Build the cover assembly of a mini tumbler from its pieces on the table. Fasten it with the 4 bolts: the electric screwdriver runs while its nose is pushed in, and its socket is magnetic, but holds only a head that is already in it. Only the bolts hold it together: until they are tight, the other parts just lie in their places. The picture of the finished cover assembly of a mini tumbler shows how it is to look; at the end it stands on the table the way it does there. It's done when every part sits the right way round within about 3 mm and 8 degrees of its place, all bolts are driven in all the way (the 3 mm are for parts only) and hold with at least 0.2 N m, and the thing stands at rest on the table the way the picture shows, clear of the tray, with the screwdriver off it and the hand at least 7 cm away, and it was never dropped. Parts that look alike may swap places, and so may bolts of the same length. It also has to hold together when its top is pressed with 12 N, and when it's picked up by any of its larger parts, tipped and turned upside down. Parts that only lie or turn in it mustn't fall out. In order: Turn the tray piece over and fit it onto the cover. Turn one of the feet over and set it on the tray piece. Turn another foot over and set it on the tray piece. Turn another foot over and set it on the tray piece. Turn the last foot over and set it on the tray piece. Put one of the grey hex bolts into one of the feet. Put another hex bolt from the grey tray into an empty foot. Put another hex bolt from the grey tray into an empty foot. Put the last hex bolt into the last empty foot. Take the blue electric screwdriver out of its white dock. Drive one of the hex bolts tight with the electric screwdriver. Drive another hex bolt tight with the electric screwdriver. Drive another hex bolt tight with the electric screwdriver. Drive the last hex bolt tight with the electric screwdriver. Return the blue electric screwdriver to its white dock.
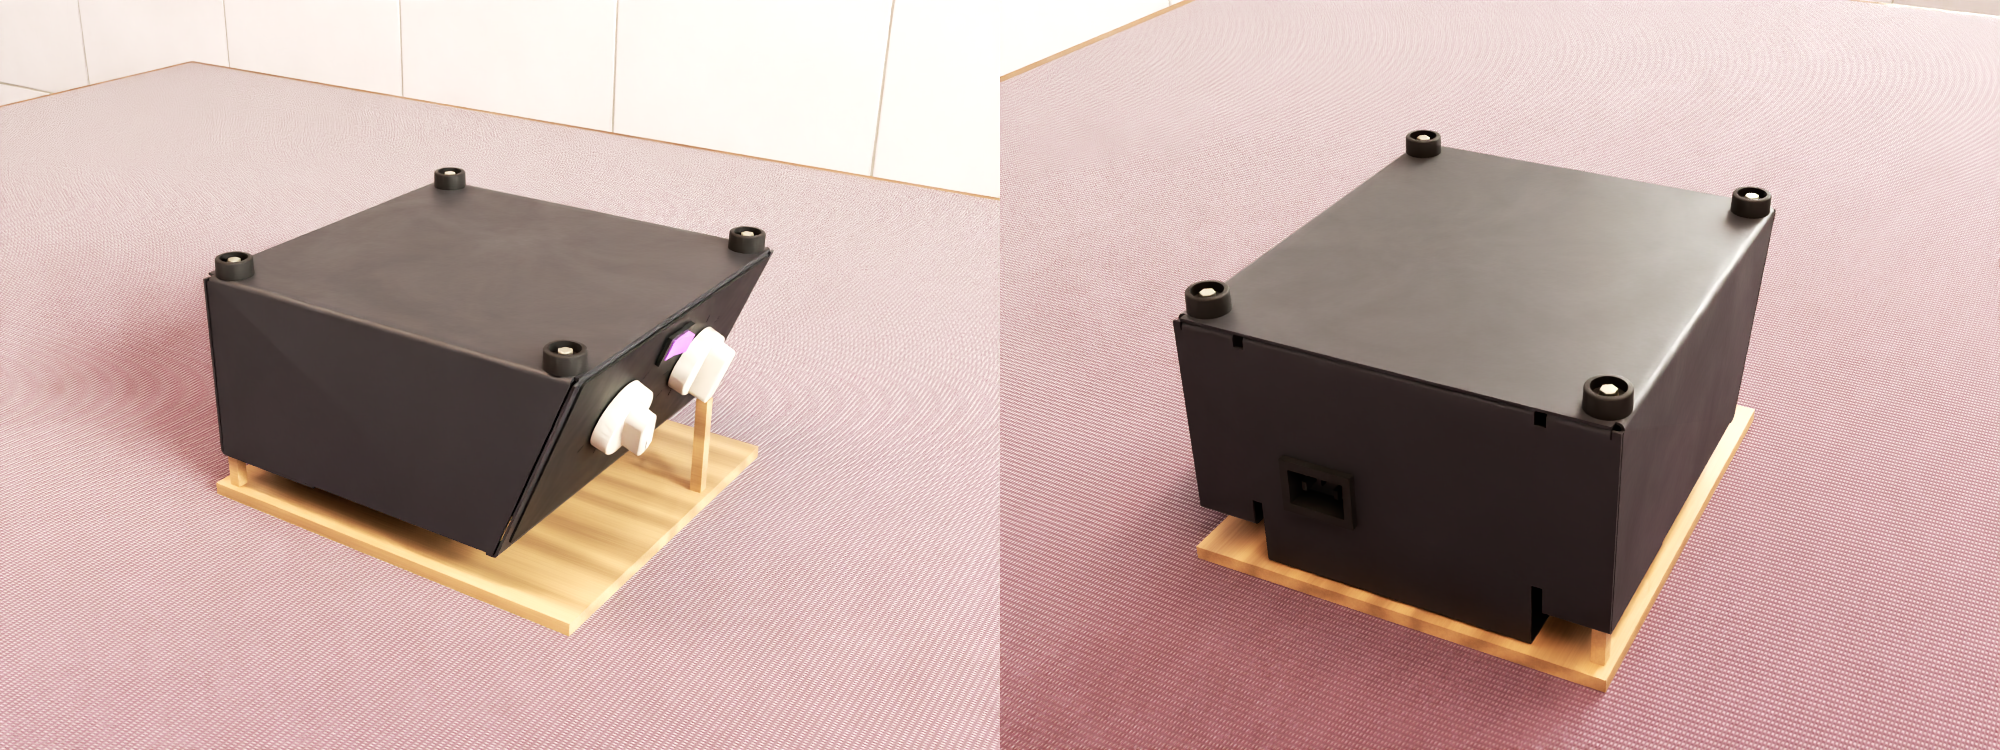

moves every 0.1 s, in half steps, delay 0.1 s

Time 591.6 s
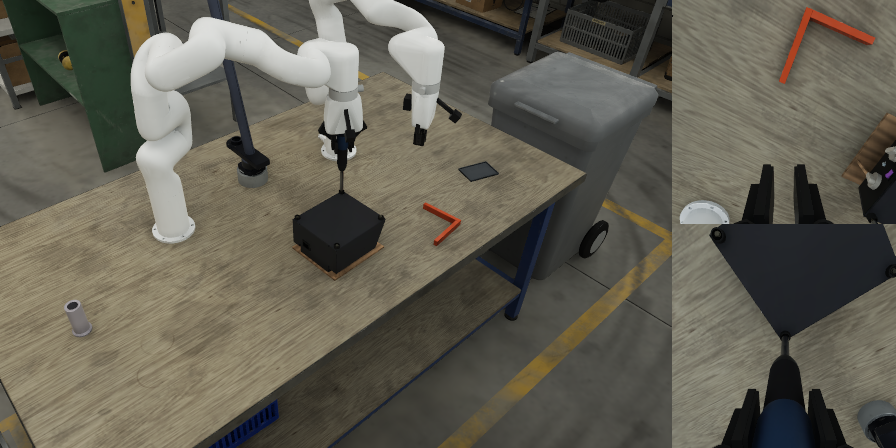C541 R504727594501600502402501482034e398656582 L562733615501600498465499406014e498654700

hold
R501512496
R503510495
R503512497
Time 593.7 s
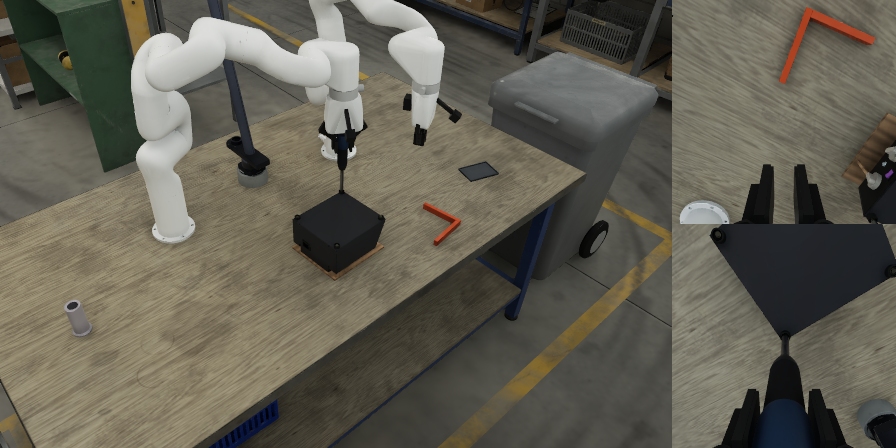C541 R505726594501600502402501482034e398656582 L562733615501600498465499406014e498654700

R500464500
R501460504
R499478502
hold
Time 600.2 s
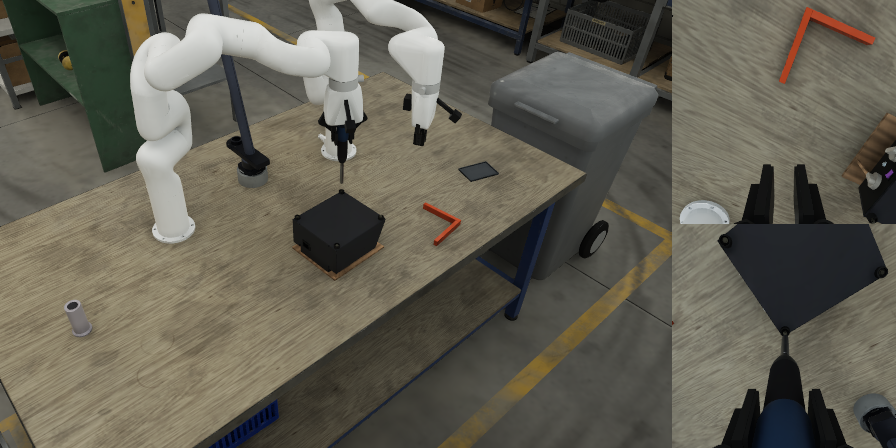C541 R504720594501600501402501482034e398656582 L562733615501600498465499406014e498654700

R500512500
R500518500
R500520500
R500514500
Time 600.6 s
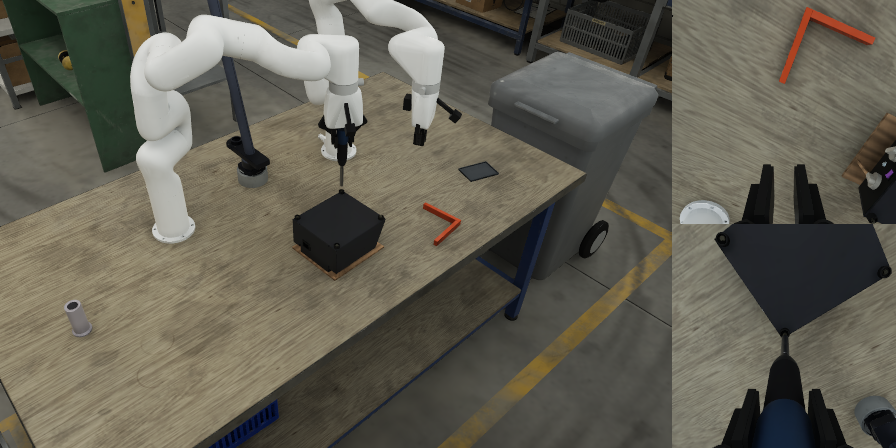C541 R504723594501600501402501482034e398656582 L562733615501600498465499406014e498654700

R500510500
R502506501
hold
hold
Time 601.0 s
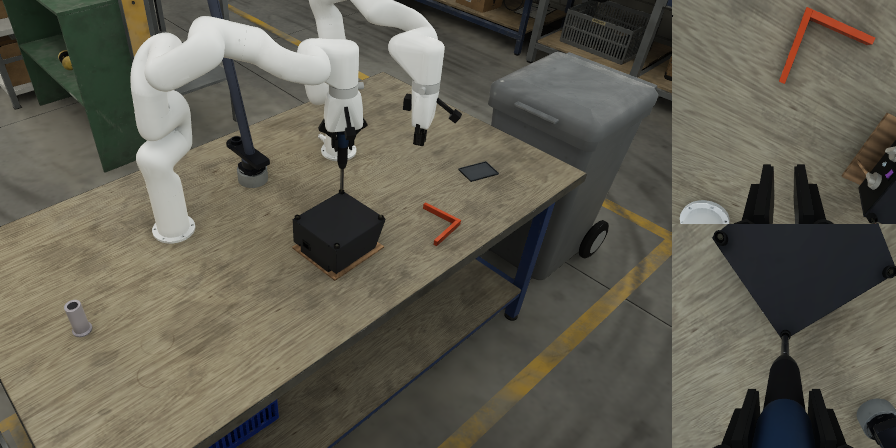C541 R505725594501600501402501482034e398656582 L562733615501600498465499406014e498654700

hold
R500498500
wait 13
R498498501
hold
hold
hold
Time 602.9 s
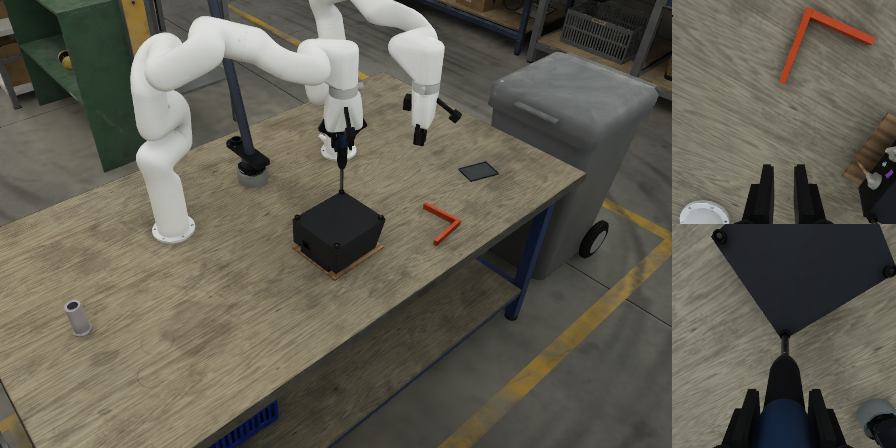C541 R504725594501600501402501482034e398656582 L562733615501600498465499406014e498654700

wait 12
R500500500
R500502500
R500504500
R500504500
hold
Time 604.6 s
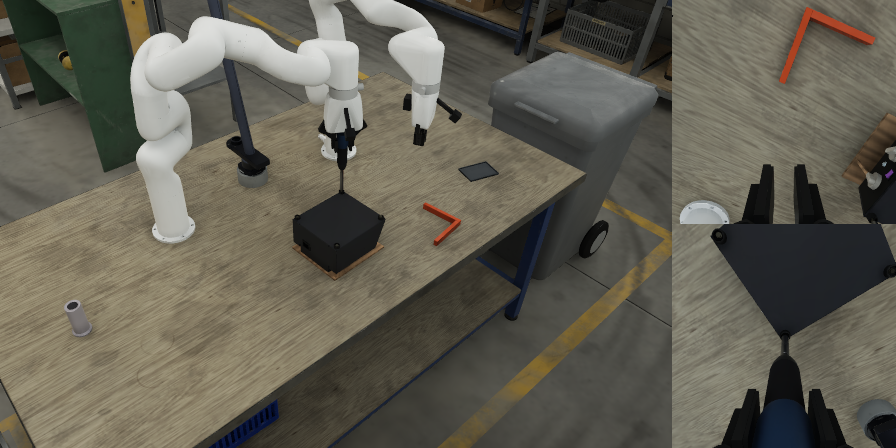C541 R504726594501600501402501482034e398656582 L562733615501600498465499406014e498654700

R499500498
R501502496
hold
R500500494
hold
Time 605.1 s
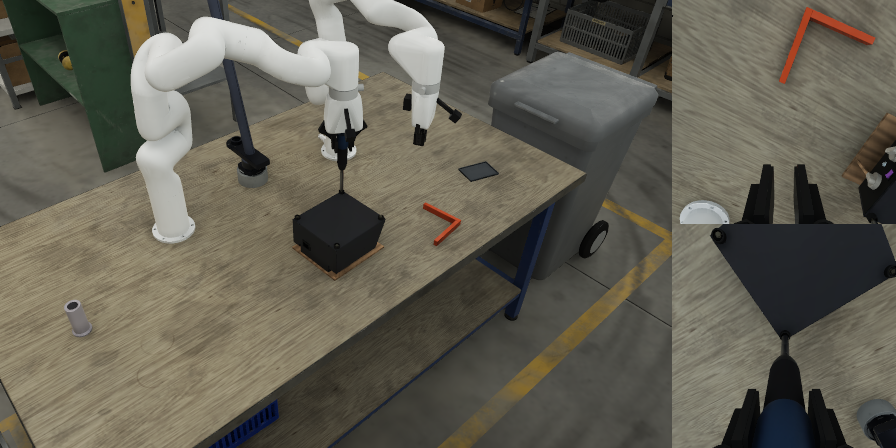C541 R505726593501600502402501482034e398656582 L562733615501600498465499406014e498654700

hold
R500502500
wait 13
R500506500
hold
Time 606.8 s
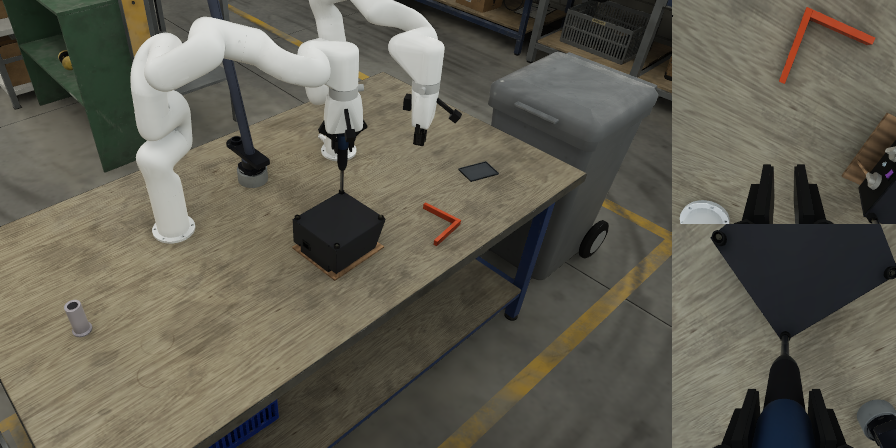C541 R505726593501600502402501482034e398656582 L562733615501600498465499406014e498654700

R500508500
hold
R499508498
R499508498
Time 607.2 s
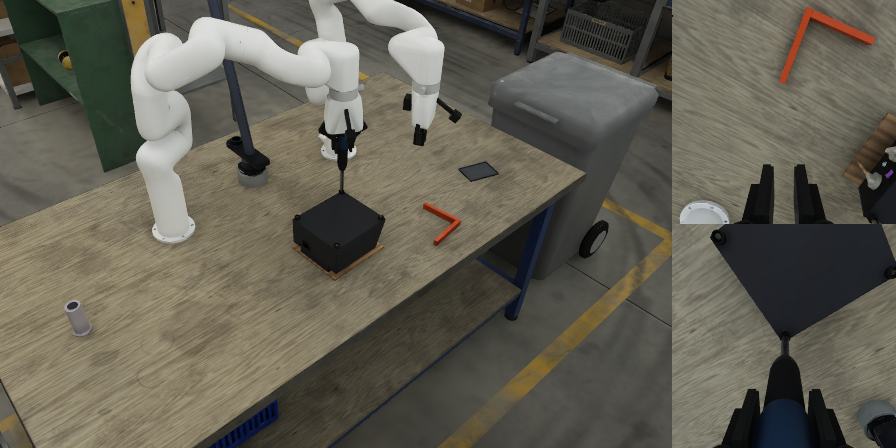C541 R505726593501600502402501482034e398656582 L562733615501600498465499406014e498654700

hold
R499508498
hold
R500510500
hold
